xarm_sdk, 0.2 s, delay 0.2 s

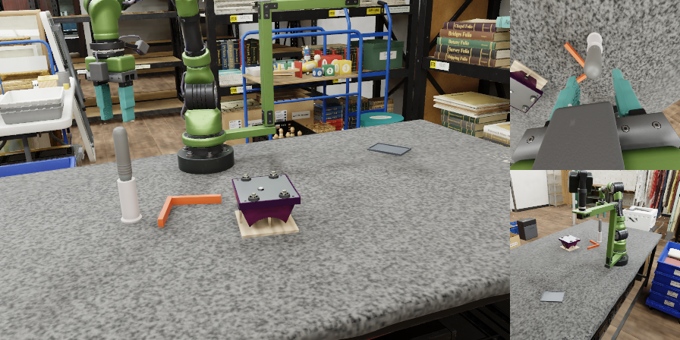R 302 -250 248, 0 0 -100, -71 -70 0, 50. Camera 1345 -289 467, -89 29 -34, 33 94 -4
arm.set_servo_cartesian([301.5, -250.4, 248.2, 179.9, -0.1, -45.2])
arm.set_gripper_position(450)

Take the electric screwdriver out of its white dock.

arm.set_servo_cartesian([303.5, -250.6, 200.1, 179.9, -0.1, -45.2])
